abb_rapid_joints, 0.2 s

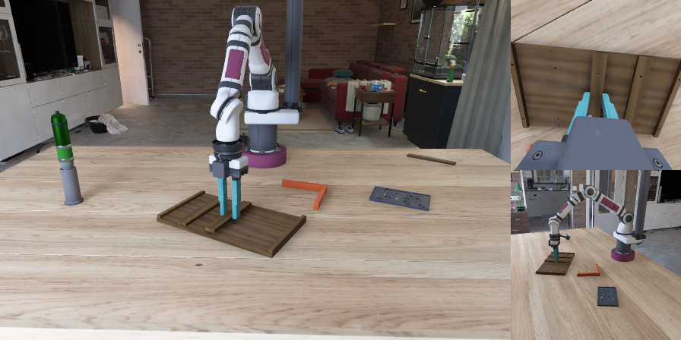R joints 9 52 84 -13 52 6, 465 -70 28, 0 0 -100, -47 -88 0, 23. Camera 1231 17 410, -94 -3 -34, -3 100 0
MoveAbsJ [8.6,51.9,84.1,-13.4,51.5,5.9], vmax, fine, tool0;
g_MoveTo 22.6;

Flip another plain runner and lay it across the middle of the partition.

MoveAbsJ [8.5,51.8,84.4,-13.5,50.7,6.5], vmax, fine, tool0;
g_MoveTo 1.2;
